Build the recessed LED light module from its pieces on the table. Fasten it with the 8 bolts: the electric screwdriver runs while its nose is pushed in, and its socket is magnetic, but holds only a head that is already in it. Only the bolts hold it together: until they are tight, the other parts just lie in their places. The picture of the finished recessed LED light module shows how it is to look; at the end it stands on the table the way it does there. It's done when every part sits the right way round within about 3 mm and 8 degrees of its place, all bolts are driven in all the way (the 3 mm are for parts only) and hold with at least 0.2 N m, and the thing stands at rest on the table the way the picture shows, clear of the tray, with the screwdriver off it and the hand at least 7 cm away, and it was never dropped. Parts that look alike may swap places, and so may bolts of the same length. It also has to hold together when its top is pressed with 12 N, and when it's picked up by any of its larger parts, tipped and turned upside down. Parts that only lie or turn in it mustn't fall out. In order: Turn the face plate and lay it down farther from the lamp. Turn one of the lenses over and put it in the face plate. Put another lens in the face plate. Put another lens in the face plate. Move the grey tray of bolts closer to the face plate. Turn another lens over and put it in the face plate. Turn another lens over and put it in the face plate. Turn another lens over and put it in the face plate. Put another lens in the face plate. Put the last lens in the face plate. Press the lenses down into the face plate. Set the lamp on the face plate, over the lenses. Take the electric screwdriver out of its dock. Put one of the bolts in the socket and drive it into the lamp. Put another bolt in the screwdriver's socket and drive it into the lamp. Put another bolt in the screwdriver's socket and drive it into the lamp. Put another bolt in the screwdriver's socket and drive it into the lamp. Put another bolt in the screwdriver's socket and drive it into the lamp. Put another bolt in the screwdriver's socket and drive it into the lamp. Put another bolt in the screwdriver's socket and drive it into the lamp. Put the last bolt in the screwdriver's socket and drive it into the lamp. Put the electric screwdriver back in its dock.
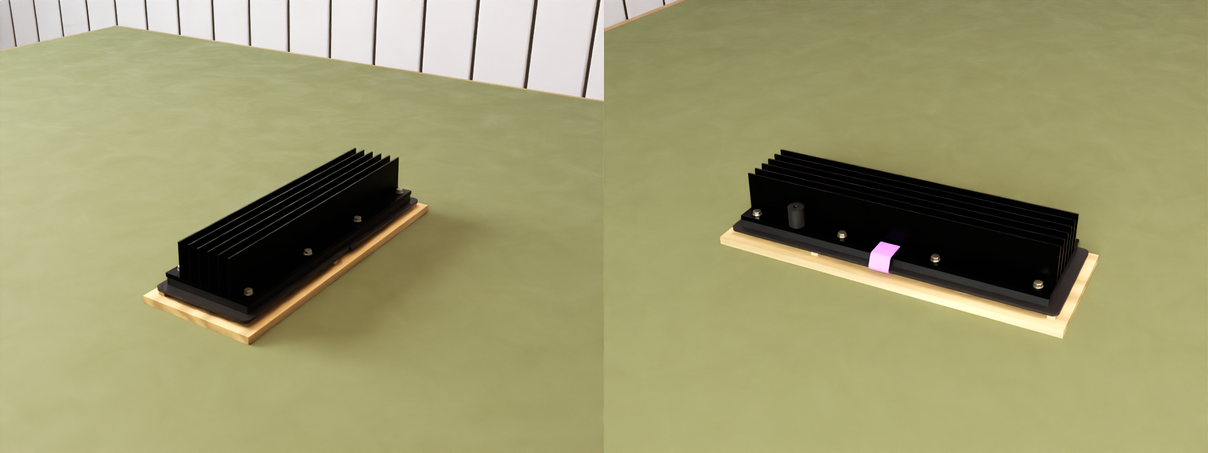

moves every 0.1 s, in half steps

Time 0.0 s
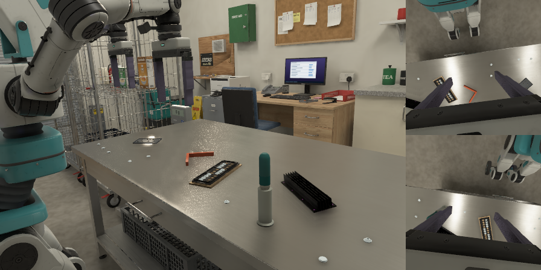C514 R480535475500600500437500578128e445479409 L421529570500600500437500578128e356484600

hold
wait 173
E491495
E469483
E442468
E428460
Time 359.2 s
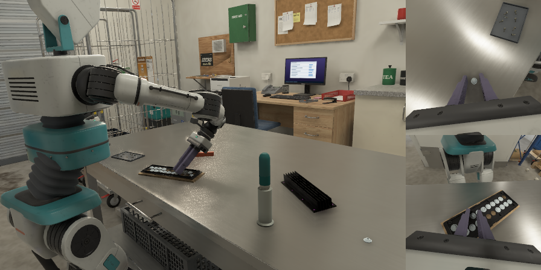C514 R469615548435570472461500592022e503542497 L361619669542591495489500401036e300533609

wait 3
L500500500500500500496
hold
L500500500500500500496
hold
L500500500500500500496
hold
hold
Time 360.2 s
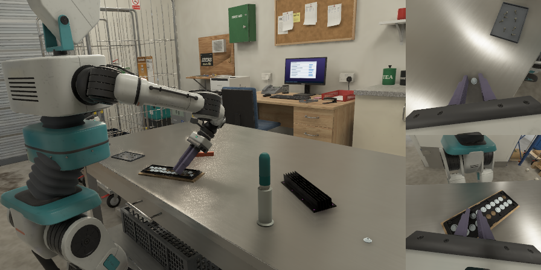C514 R469615548435570472461500592022e503542497 L361619669542591495489500401031e300533609

hold
L500500500500500500496
hold
L500500500500500500496
hold
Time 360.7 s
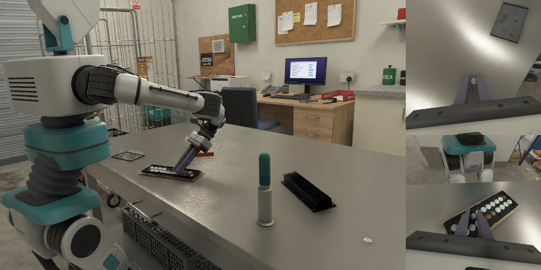C514 R469615548435570472461500592022e503542497 L361619669542591495489500401019e300533609

L500500500500500500496
hold
L500500500500500500496
hold
L500500500500500500496
L500500500500500500505
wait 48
R500494500 L500494500
R500484500 L502486499
R500470500500502500500 L506474491
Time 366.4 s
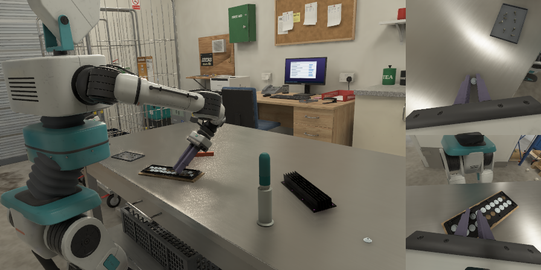C514 R469613548435570472460500592022e503541496 L361618669542591495489500401017e300533608

R500460500500506500500 L515464479499500498500
R500450500500514500500 L529462461499500496500
R501440502500524497500 L543466441500500493500
R501428502500534497500 L552472429498500491500
R500418500500538497500 L556478424497500492500
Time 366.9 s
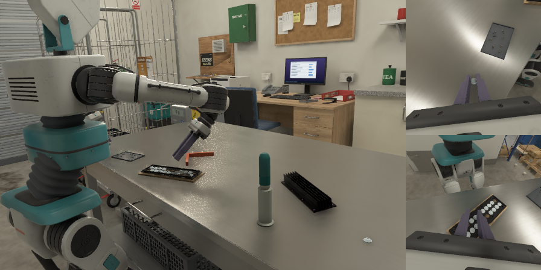C514 R469600548433572482474500597022e509534485 L368609658545589496489501401017e292528604

R502414499500540497500 L560486423497500492500
R503414498500544497500 L558492424498500491500
R514420489500546497500e506458411 L557496423498500491500
R526430478499548498500 L556498421498500491500
R539446466499548498500 L556498418498500491500
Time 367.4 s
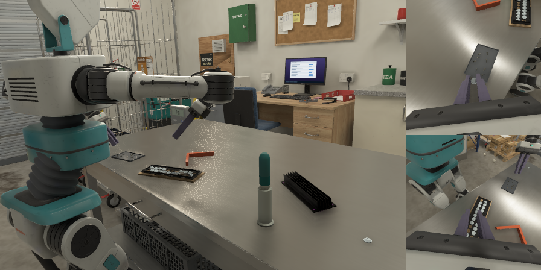C514 R472576545435575514521500598022e511523461 L386606635552585495490500401017e289528602

R547460455499546498500 L558496417498500494500
R553476448499544498500 L558496420498500494500
R561488445499542498500 L557498423498500491500e517506512
R565496440498540497500e459488411 L557500423498500491500
R564500438498538497500 L559500421500500493500e526518515
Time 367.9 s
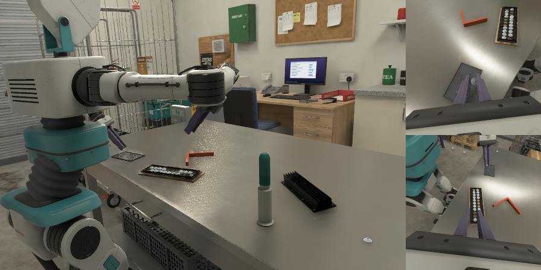C514 R486570533447576537557500582022e502520432 L400606615557582495490500400017e292529604

R562504439496536498500 L558502420498500494500
R563506441496536498500 L557502423498500491500
R566502441496538498500 L557502425498500491500
R563502441496538498500 L554502422500500493500
R563500441498538497500 L554502422500498493500
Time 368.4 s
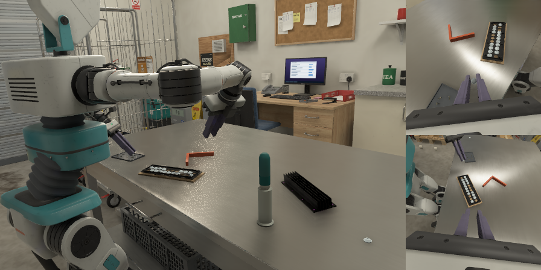C514 R505570514467579552585500553022e489517415 L418606591563577494490500401017e303539609

R564500438497538500514 L556504421500498493500
R566500438497538500500e459498465 L556504424498500491500e561554502
R569502439496538498500 L553506431498500491500
R568502437496538498500 L545510439498500494500
R568500437496538498500 L537510453499500496500
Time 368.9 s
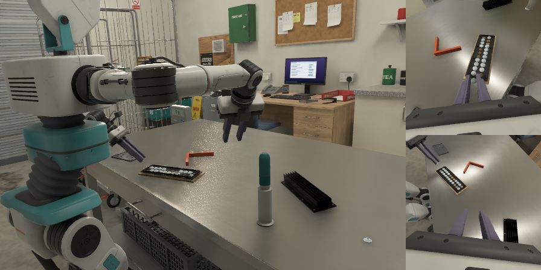C514 R522570499486580558597500523036e477515406 L432608572568573493491500400017e319554608

R568500437494538499500 L525508467499500496500
R566502438496538501500e480498487 L515506479500500497500
R565500440497538500500 L509502488
R566498438497538500500
R567500436496538501500
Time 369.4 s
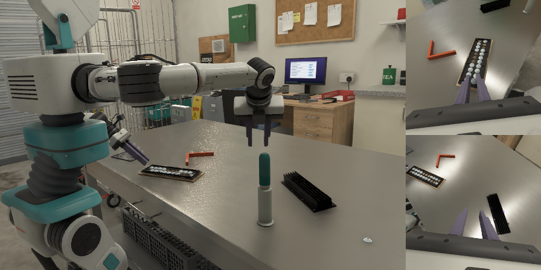C514 R543570479509582556598501482036e472513402 L437609565570571494491500400017e324559606

R568498434494538499500e496496498
R568498434496540501500
R567500436497540500500
R565500437496538501500
R566498438496538501500
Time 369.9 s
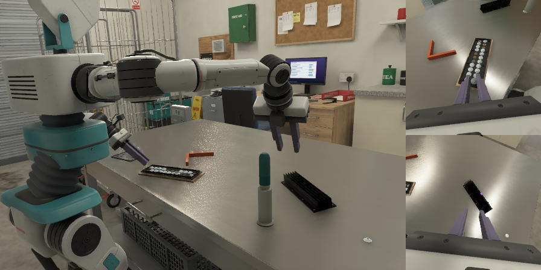C514 R561570461527584546585501448036e473511403 L437609565570571493491500400017e324559606

R566500438496538501500e517498512
R567500436496538501500 Le501502504
R566500434497538502500e524502515
R567500433498540501500
R566506434498540501500
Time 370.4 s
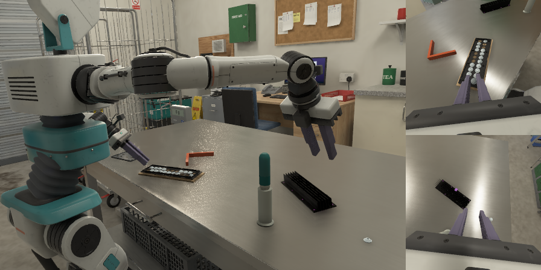C514 R580570443540586531560501420036e479511407 L437609565570571494491500400017e324559607

R562510436497542502500
R557524440497544502500
R549540446497548502500 L500500500
R539556456497550502500
R528572467497548502500
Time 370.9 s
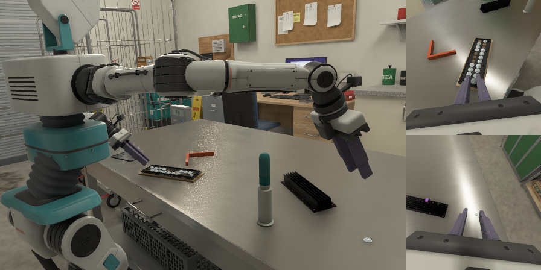C514 R595578428546588511521501402036e489512415 L437609565570571493491500400017e324559606

R516582478498546504500
R508584487498544504500
R504582495500542503500
R499580498500540503500
R499572498500534503500
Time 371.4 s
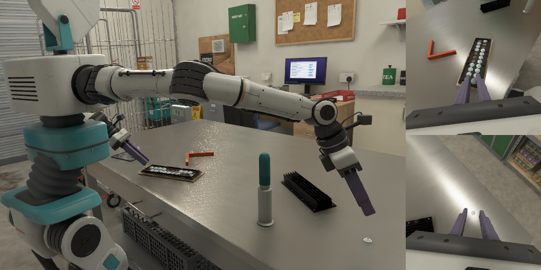C514 R597601424543590491479501402036e496518424 L437609565570571493491500400017e324559607

R500558500498526501500
R499542498498520501500
R500526497501512502500
R500512497500506500500
R500504500
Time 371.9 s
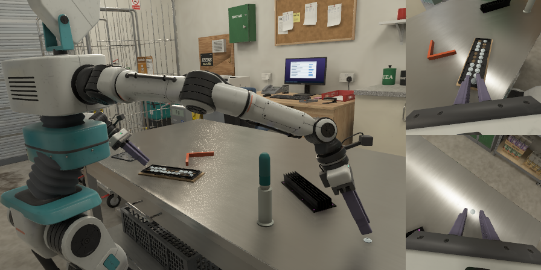C514 R597611423540591485464500407036e500523430 L437609565570571493491500400017e324559607

hold
hold
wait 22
L502502499
L509506498
L513510498
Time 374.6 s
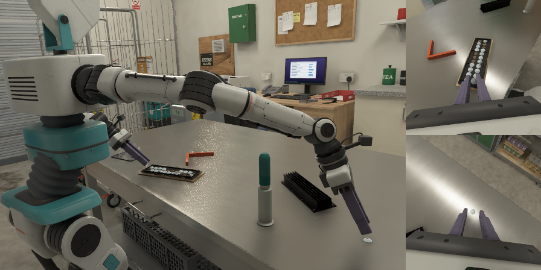C514 R597612424540590484464500407036e500523430 L438610565570571493491500400017e325560606

L513514498
L510516497
L504514499
L500512500
L497508500
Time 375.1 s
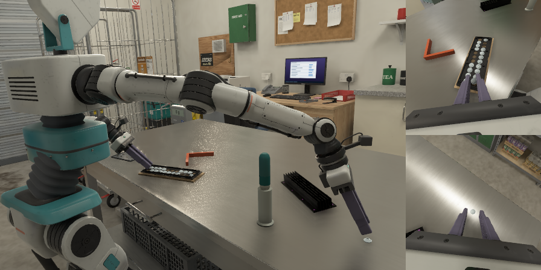C514 R597612424540590484464500407036e500523430 L440613565570571493491500400017e327562605

L496504501
hold
L498502501
L497502500
L497502500
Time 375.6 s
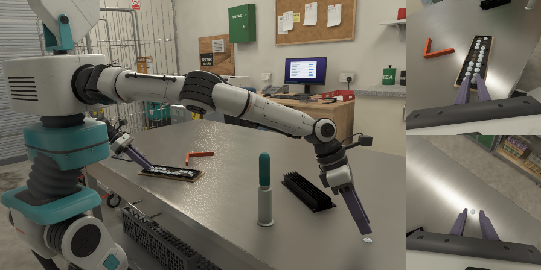C514 R597612424540590484464500407036e500523430 L439615565570571493491500400017e326562605

hold
L500500500502500499515
L500500500502500499504
hold
hold
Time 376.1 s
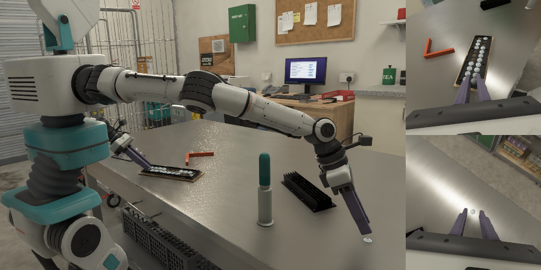C514 R597612424540590484464500407036e500523430 L439615565570571494491501400017e325562605

hold
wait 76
R500502500
R503504500
R504508499
R506508498
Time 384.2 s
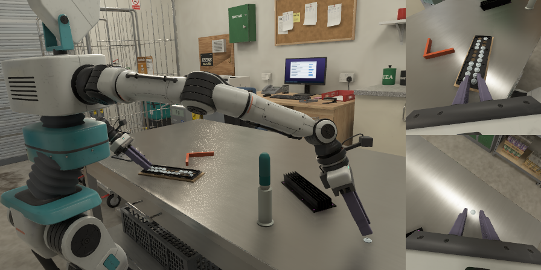C514 R597613423540590484464500407036e501523431 L439615565571571494491501400021e325562605

R505508496
R504508499
R506510498
R506510498
R506508498
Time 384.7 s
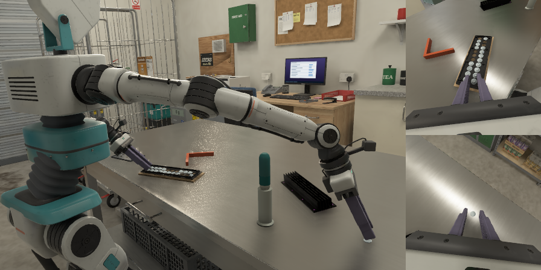C514 R599615423540590485464500407036e502526434 L439615565571571494491501400021e325562605

R505508496
R504508499
R504508499501500502500
R506510498
R504510499
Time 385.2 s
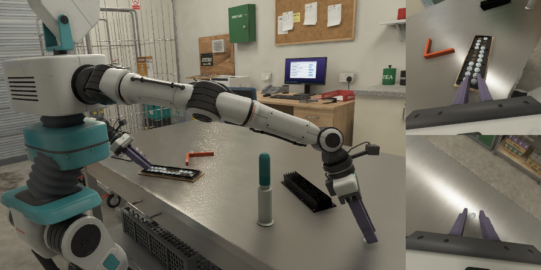C514 R600617422539591485464500407036e504530438 L439615565571571494491501400021e325562605

R503506498
R502504499
R502504499
R502504499
R500504500
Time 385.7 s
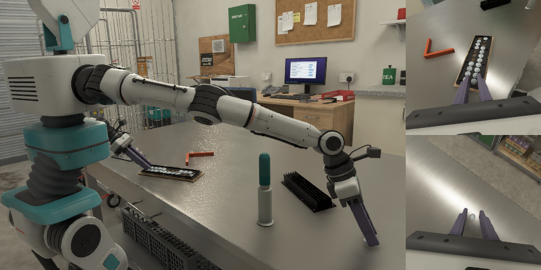C514 R601619422539591485464500407036e504532440 L439615565571571494491501400021e325562605

R498504501
R500504500
R500506500
hold
R500502500
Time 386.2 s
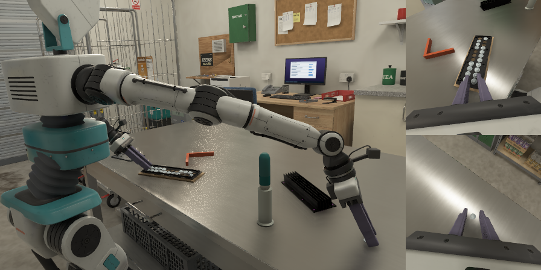C514 R601619422539591485464500407036e504532440 L439615565571571494491501400021e325562604

hold
hold
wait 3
R502502499500500500496
hold
R502502499500500500496
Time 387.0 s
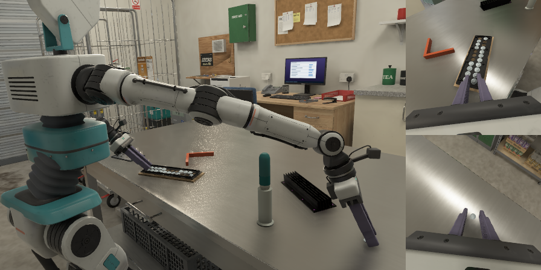C514 R601619422539591485464500407036e504532440 L439615565571571494491501400021e325562605

hold
R500502500500500500496
hold
R500502500500500500496
hold
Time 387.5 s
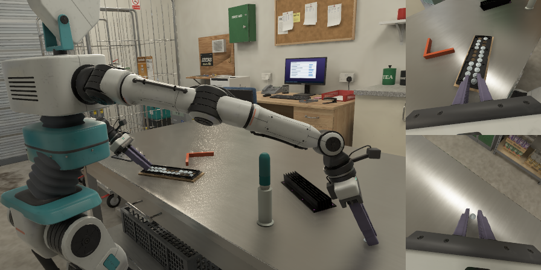C514 R601619422539591485464500407024e504532440 L439615565571571494491501400021e325562605

R500502500500500500496
hold
R502502499500500500496
hold
R500502500500500500496
